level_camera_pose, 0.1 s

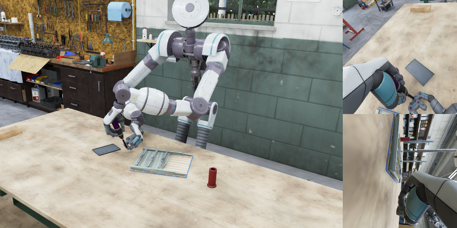R -247 809 1669, -58 52 -62, 63 -18 -75, 0, tips 23 50 133, 28 65 135, 9 55 86. L -289 685 1632, 31 91 29, 86 -40 33, 23, tips 21 -30 153, 34 -72 154, 8 -75 153. Base. Camera 1608, 1 33 94, 100 -3 0
R438702667442552438563482425000t500500500i500500500m500500500 L428671658531591529586460533023t500500500i500500500m500500500 B500500500

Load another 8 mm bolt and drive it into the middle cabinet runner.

R439703667442553438563482425000t501505497i500498499 L428670657532590529579458544008t503463487i496516494m499520489
